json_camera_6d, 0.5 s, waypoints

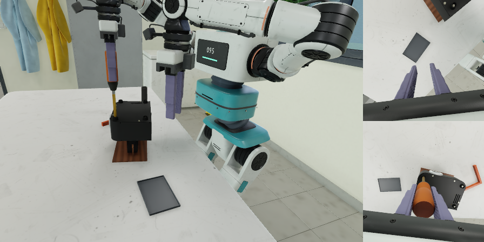R -226 -149 705, -6 91 41, -24 -41 88, 36. L -22 -27 591, -6 91 41, 36 -37 86, 34. Base. Camera 1257, 6 -91 -41
{"right": {"position": [-0.226, -0.149, 0.705], "rotation": [-0.970, 0.041, -0.241, -0.237, -0.409, 0.882], "gripper": 0.036}, "left": {"position": [-0.022, -0.027, 0.591], "rotation": [-0.930, -0.202, 0.308, 0.363, -0.366, 0.857], "gripper": 0.034}, "base": [0.000, 0.000, 0.000]}

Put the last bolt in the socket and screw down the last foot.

{"right": {"position": [-0.225, -0.143, 0.705], "rotation": [-0.970, 0.042, -0.240, -0.236, -0.416, 0.878], "gripper": 0.000}, "left": {"position": [-0.021, -0.027, 0.591], "rotation": [-0.930, -0.202, 0.308, 0.363, -0.366, 0.857], "gripper": 0.034}, "base": [0.000, 0.000, 0.000]}
